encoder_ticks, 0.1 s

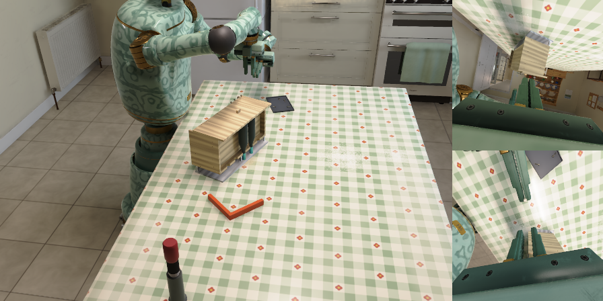R joints 117 20 -96 108 -108 103 -31, 426 -36 994, -1 -1 -100, 100 -9 -1, 16. L joints 40 29 -29 111 122 -86 -24, 441 35 952, -9 -93 -35, 100 -9 0, 2. Torso joints 261. Base. Camera 699 -1741 1723, -18 82 -54, 98 19 -4
3379,2272,956,3272,823,3223,1701,16,2499,2384,1723,3313,3441,1069,1774,2,261,0,0,2048

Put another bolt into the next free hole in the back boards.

3376,2194,961,3192,826,3221,1700,16,2498,2384,1723,3313,3441,1069,1772,0,261,0,0,2048
